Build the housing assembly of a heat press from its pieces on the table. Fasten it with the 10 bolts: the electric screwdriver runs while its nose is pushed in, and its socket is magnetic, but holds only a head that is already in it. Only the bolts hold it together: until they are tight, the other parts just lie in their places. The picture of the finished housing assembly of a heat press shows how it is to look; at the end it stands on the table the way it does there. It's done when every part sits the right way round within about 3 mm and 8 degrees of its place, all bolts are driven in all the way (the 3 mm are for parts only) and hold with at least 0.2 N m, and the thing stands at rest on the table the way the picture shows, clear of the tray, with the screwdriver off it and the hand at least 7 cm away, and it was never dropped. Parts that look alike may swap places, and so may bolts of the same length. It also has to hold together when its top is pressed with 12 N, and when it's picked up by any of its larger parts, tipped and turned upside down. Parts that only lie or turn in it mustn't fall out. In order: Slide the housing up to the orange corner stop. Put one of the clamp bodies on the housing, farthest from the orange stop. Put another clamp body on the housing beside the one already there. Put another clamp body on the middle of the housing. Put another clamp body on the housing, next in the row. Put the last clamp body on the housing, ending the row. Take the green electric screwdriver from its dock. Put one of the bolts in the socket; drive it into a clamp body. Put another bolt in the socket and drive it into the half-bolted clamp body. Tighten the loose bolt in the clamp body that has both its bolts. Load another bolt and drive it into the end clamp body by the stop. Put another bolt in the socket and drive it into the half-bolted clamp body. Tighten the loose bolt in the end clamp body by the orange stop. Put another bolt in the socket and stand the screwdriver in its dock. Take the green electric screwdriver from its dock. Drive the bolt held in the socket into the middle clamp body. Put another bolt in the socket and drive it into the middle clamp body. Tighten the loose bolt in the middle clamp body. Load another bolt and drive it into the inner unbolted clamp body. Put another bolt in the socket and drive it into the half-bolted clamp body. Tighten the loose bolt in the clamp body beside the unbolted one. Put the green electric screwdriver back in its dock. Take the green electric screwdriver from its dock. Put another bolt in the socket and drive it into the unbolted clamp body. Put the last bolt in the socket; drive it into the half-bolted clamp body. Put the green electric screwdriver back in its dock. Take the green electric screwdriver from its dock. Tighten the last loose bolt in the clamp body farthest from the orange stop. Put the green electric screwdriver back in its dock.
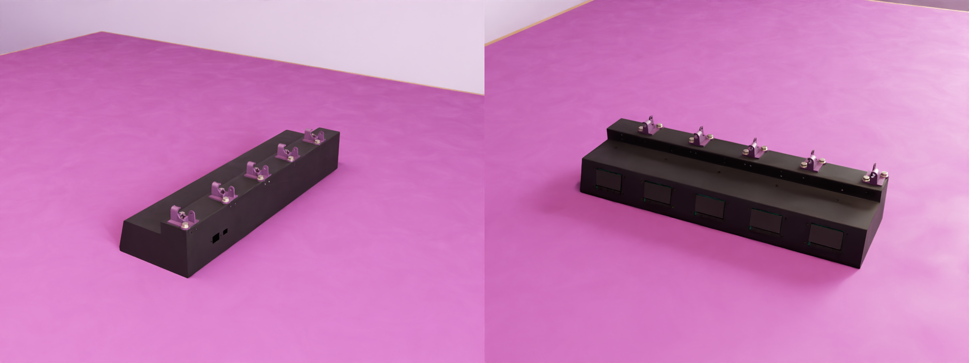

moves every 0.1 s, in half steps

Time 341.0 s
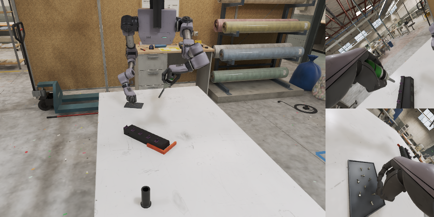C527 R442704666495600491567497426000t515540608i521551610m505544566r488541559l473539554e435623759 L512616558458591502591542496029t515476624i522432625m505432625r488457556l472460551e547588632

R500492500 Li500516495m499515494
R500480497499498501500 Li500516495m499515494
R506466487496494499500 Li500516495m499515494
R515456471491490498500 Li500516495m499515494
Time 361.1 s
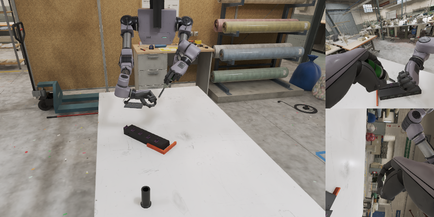C527 R492656558569551448569477568000t515542608i521549609m505544570r489541562l473538556e441612641 L511615558455589506542515590029t514476624i522432625m505432626r488457556l472460551e534611648

Lt505467488i500517495m499517493
Li500517495m499517493
Lt505466488i500517495m499517493
Li500517495m499517493
Li500517495m499517493
Lt504468488i500516495m499516493
Lt504469489i500516495m499516493
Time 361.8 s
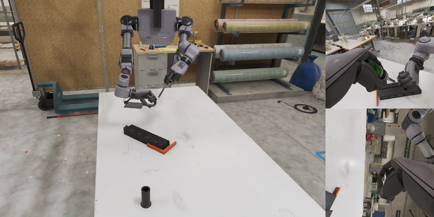C527 R492656558569551448569477568000t515542608i521549609m505544570r489541562l473538556e441612641 L511615558455589506542515590029t515476624i522432625m505432625r488457556l472460551e534611648

Li500516495m499516493
Lt504466488i500517495m499517493
Lt504466487i500517495m499517493
Li500517495m499517493
Lt504467488i500517495m499516493
Li500517495m499517493
Li500517495m499517493
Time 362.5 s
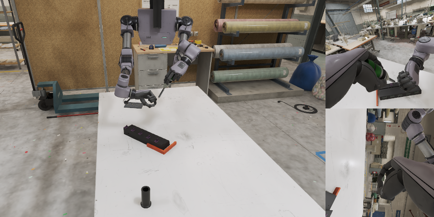C527 R492656558569551448569477568000t515542608i521549609m505544570r489541562l473538556e441612641 L511615558455589506542515590029t515476624i522432625m505432625r488457556l472460551e534611648

Li500516495m499516493
Li500516495m499516493
Li500517495m499517493
Li500517495m499517493
Li500517495m499517493
Li500517495m499517493
Li500517495m499517493
Li500517495m499517493
Li500517495m499517493
Li500517495m499517493
Li500517495m499517493
Li500517495m499517493
Li500517495m499517493
Li500517495m499517493
Li500517495m499517493
Li500517495m499517493
R497500500503500500500 L503500500i500517495m499517493
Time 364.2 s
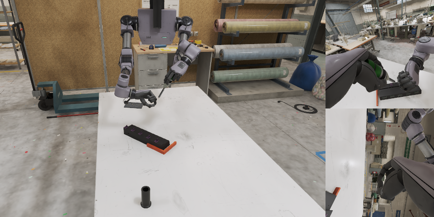C527 R492656558569551448569477568000t515542608i521549609m505544570r489541562l473538556e441612641 L511615558455589506542515590029t515476624i522432625m505432625r488457556l472460551e534611648

R492502500504504501500 L508504500500502497500i500517495m499517493
R483506504509508502500 L517510499498504496500i500517495m499517493
R475508507514514505500 L530518500498504493500i500517495m499517493
R468508509520520507500 L540526501500504492500i500517495m499517493
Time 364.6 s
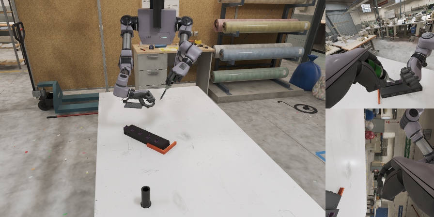C527 R489657559565556447574474562000t515542608i521549609m505544570r489541562l473538556e439615645 L515618558458591506544514589029t515476624i522432625m505432625r488457556l472460551e537612648

R464512510522522509500 L545528500498506490500i500517495m499517493
R464514510522524509500 L545526500497508489500i500517495m499517493
R462514512525524509500 L544526502497508489500i500517495m499517493
R461516513525524509500 L543528503498506490500i500517495m499517493
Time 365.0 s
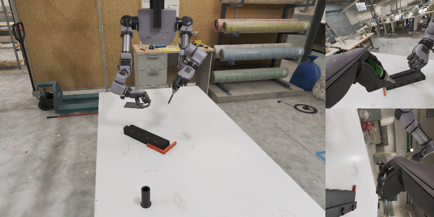C527 R480660562551569448585470543000t515542608i521549609m505544570r489541562l473538556e437623653 L525625558466594507550512586029t515476624i522432625m505432625r488457556l472460551e543613648

R461516511525524509500 L544530502499506489500i500517495m499517493
R462516509525524509500 L545530500498506487500i500517495m499517493
R462514506522524509500 L545528500497506489500i500517495m499517493
R462514506522522509500 L547530502497508489500i500517495m499517493
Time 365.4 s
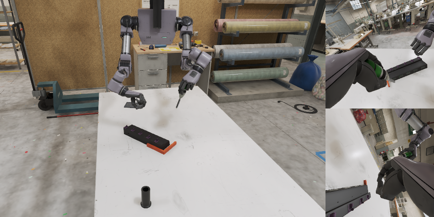C527 R471664564537581454593470522000t515542608i521549609m505544570r489541562l473538556e434626658 L535632559474596507554509583029t515476624i522432625m505432625r488457556l472460551e549614649

R462514509525524509500 L547532505497508489500i500517495m499517493
R462514509525524509500 L545530503498506490500i500517495m499517493
R461516508523524510500 L547530502499506489500i500517495m499517493
R459516506523524510500 L547528499498506487500i500517495m499517493
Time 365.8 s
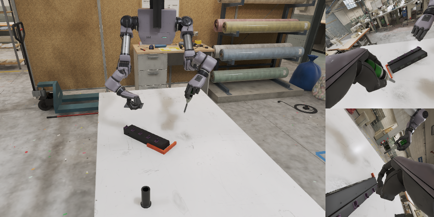C527 R462668566524590464597474499000t515542608i521549609m505544570r489541562l473538556e432628660 L545639560482598507560505580029t515476624i522432625m505432625r488457556l472460551e554615650

R461514505525524509500 L544528496497506489500i500517495m499517493
R461516508526524510500 L544530499497508489500i500517495m499517493
R461516508523522510500 L543528501497508489500i500517495m499517493
R459514509523522510500 L545528500498506487500i500517495m499517493
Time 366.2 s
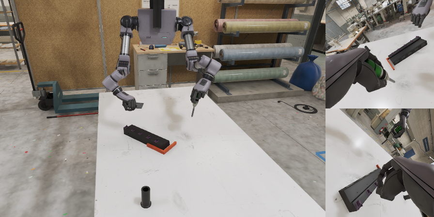C527 R453671569512597478596483478000t515542608i521549609m505544570r489541562l473538556e431628661 L555646559491599505564502577029t515476624i522432625m505432625r488457556l472460551e559614650

R459516509525524509500 L545530500499506489500i500517495m499517493
R461516508523524510500 L544528499498506490500i500517495m499517493
R465514506522522509500 L542524498497506489500i500517495m499517493
R472510504517516508500 L535520500497506492500i500517495m499517493
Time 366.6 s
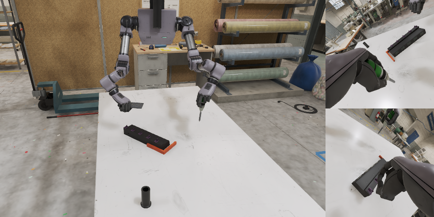C527 R444675571504600494591494460000t515542608i521549609m505544570r489541562l473538556e429628660 L565653559499600504568498574029t515476624i522432625m505432625r488457556l472460551e563613650

R479508503512512505500 L524514500498504496500i500517495m499517493
R487504499506508503500 L514506502500502497500i500517495m499517493
Li500516495m499516493
R499498499501500501500 L501498499t504468488i500516495m499516493
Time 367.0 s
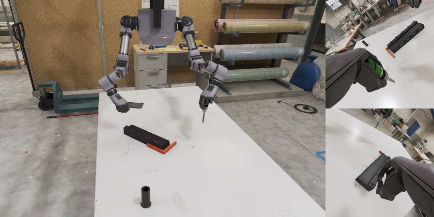C527 R441676572501600500589499454000t515542608i521549609m505544570r489541562l473538556e428627659 L569655560501600503569496572029t515476624i522432625m505432625r488457556l472460551e564613650

Lt504468489i500516495m499516493
Lt504467488i500517495m499517493
Li500517495m499517493
Lt504468488i500517495m499517493
Lt504467488i500517495m499517493
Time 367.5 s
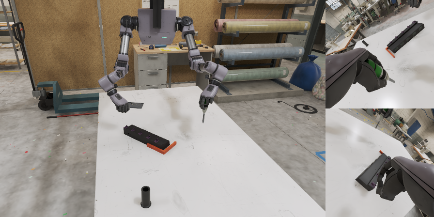C527 R441676572501600501589500454000t515542608i521549609m505544570r489541562l473538556e428627659 L569655560501600504569496572029t515476624i522432625m505432625r488457556l472460551e564613650

Li500517495m499517493 B501498494
Li500517495m499517493 B503494480
Lt504468489i500516495m499516493 B505488463
Lt504469489i500516495m499516493 B506484450
